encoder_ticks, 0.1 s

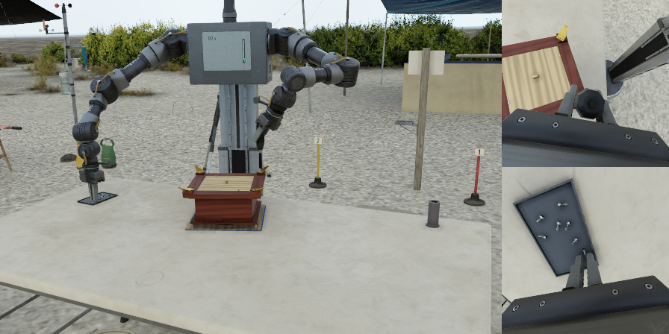R joints 44 50 -82 53 -49 -6 114, 435 -537 28, 0 0 -100, 42 91 0, 8. L joints 64 46 -78 110 -69 10 35, 407 178 292, -24 -53 -81, -91 42 -1, 31. Torso joints 934. Base. Camera 2355 507 698, -95 -18 -26, -18 98 -2
2543,2612,1111,2655,1485,1978,3347,8,2781,2577,1161,3299,1268,2165,2445,31,934,0,0,2048

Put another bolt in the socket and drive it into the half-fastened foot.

2540,2607,1112,2646,1489,1980,3348,9,2780,2577,1160,3295,1268,2168,2442,0,934,0,0,2048
